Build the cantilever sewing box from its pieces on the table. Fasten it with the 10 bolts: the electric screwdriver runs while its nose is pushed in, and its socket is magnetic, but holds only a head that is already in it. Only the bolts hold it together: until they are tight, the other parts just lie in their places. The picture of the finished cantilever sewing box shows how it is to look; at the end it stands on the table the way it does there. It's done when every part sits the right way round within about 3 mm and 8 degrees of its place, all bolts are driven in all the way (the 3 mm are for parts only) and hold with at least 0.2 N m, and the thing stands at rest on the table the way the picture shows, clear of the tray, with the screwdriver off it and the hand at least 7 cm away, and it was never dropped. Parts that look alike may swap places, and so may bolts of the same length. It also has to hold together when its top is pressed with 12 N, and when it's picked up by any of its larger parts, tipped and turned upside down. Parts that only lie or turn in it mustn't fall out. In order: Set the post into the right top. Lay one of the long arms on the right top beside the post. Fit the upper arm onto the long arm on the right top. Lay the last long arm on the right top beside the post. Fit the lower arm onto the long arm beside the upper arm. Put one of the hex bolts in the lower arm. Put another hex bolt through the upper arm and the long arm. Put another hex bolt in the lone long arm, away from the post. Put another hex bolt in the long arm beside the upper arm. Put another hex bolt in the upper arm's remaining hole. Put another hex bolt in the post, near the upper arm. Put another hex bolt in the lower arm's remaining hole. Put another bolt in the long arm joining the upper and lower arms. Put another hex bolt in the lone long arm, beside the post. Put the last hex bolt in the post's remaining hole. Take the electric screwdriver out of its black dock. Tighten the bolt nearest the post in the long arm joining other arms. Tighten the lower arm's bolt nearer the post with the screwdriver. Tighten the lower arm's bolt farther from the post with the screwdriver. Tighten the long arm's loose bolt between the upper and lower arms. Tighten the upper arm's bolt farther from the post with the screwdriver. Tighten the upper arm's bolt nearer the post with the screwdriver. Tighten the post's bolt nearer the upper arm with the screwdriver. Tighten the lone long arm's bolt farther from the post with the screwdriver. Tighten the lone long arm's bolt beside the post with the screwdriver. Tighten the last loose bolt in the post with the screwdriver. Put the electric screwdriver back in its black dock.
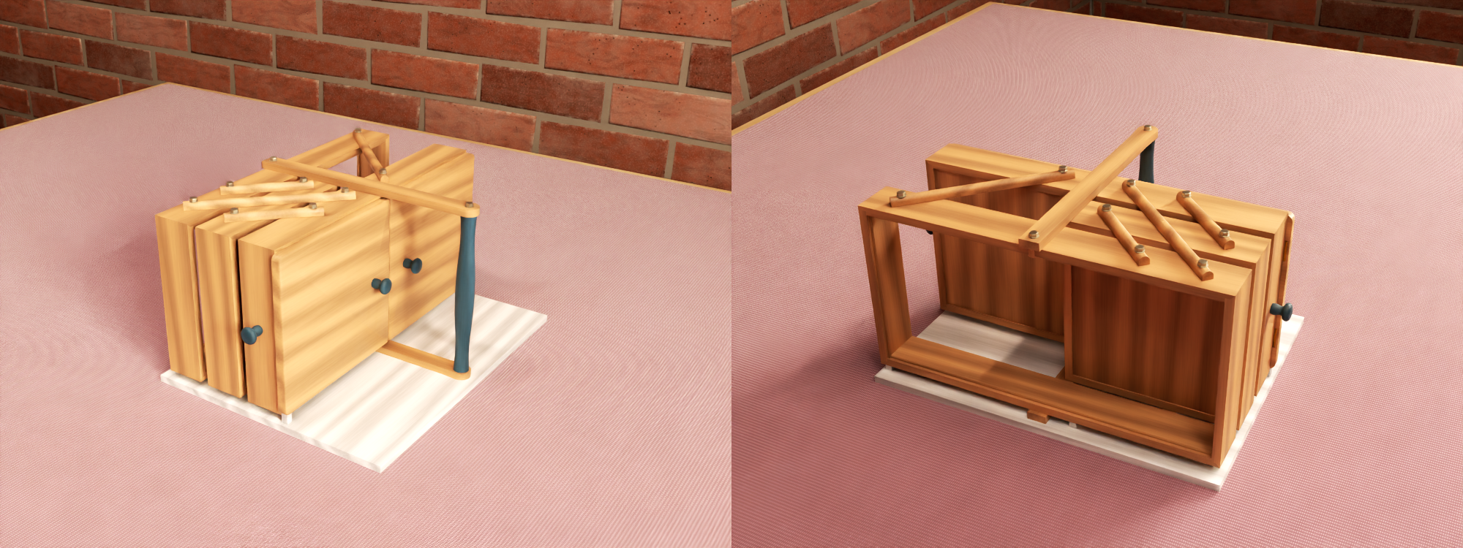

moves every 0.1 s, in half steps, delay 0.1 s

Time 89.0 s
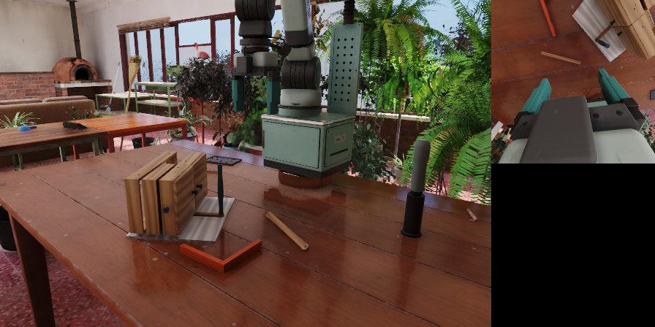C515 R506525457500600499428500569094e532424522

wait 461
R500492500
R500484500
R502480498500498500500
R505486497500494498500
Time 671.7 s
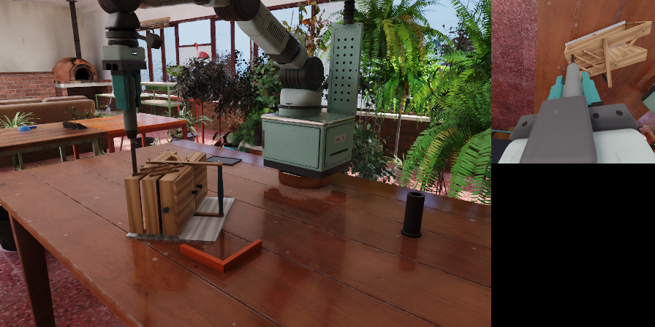C515 R434521453499600501529499596035e494456507

R500496500500486500500
R500492500500490500500
R500490500500496500500
R500482500
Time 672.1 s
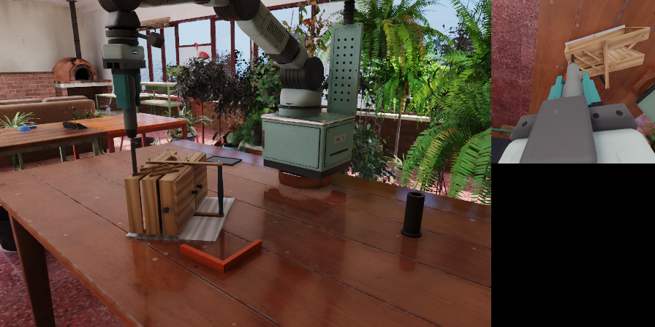C515 R434520453499600501522499597035e494456507

R500476500
R499478504500504500500
R499482508498506502500
R502486514498510502500
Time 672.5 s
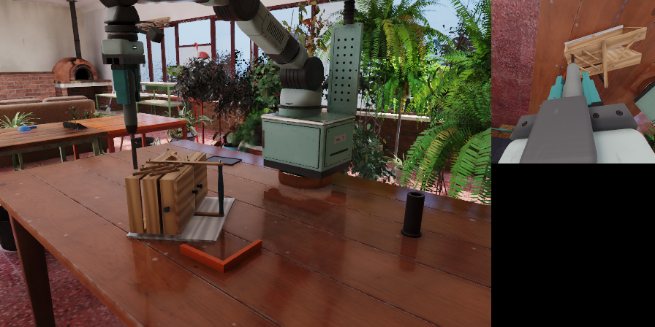C515 R434517453500600502523499597035e494456507

R503486521500510500500
R505490531500506500500
R506498539
R506504539
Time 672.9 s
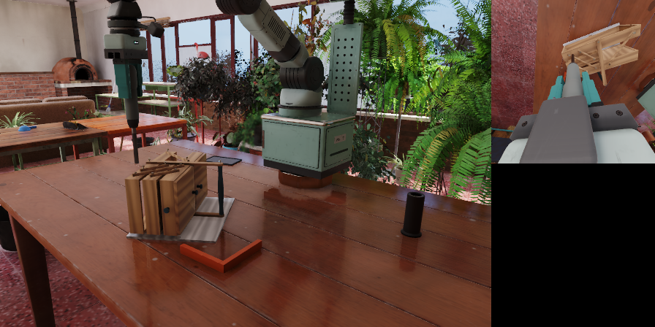C515 R434515458499600501528499596035e496451510

R503506531
R501508518
R501506508
hold
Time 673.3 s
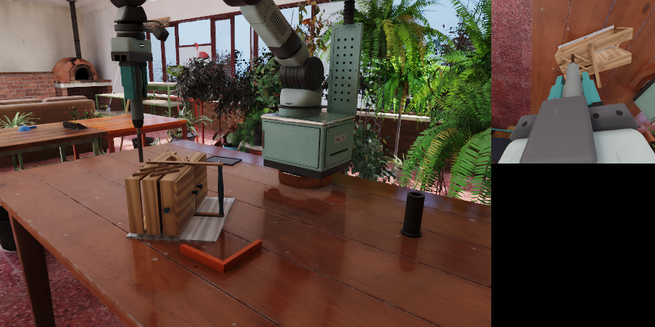C515 R435516464499600500528500596035e498445514

hold
hold
hold
hold
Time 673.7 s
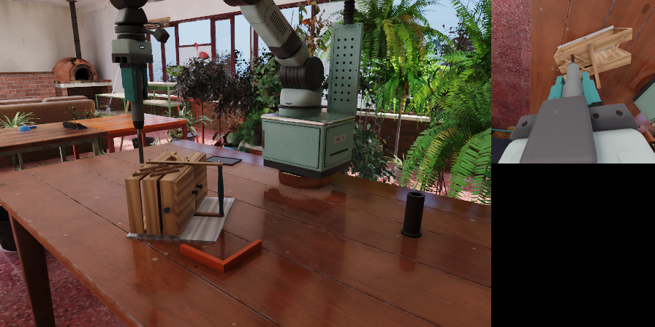C515 R435517464499600501528500596035e498445514

hold
hold
hold
hold
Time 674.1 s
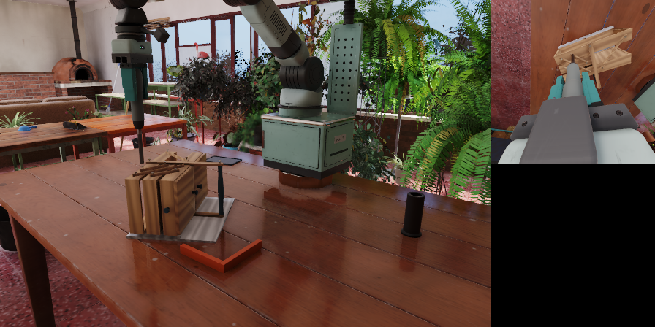C515 R435517464499600501528500596035e498445514

hold
hold
hold
hold
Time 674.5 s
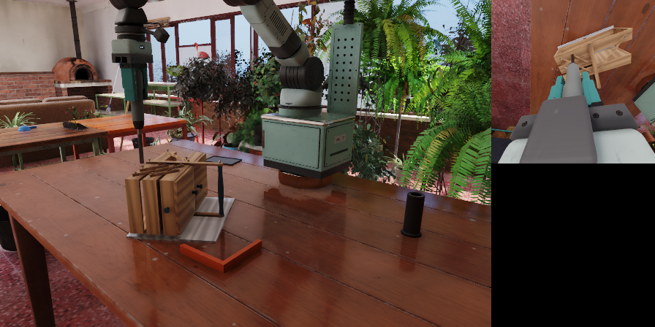C515 R435517464499600501528500596035e498445514

hold
hold
hold
hold
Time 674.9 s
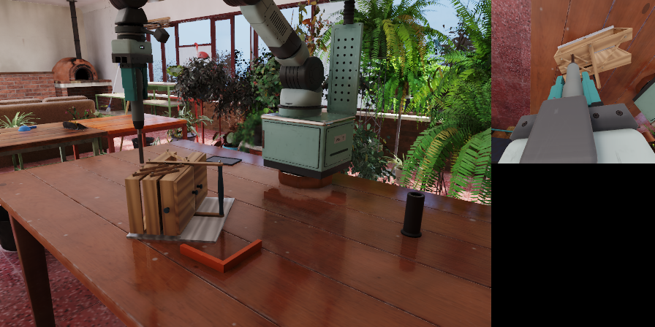C515 R435517464499600501528500596035e498445514

hold
hold
hold
hold
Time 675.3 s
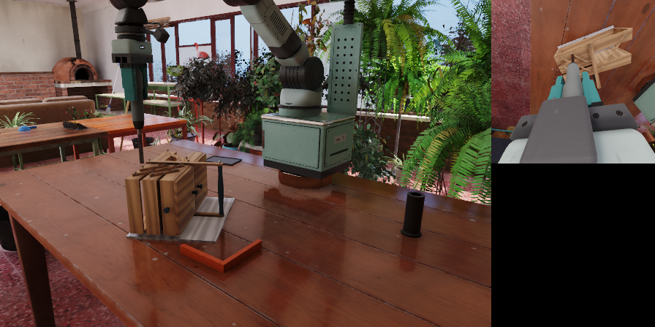C515 R435517464499600501528500596035e498445514

hold
hold
hold
hold
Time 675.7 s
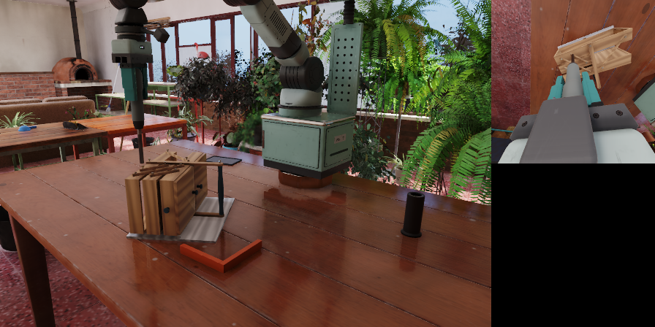C515 R435517464499600501528500596035e498445514

hold
hold
hold
R500500498
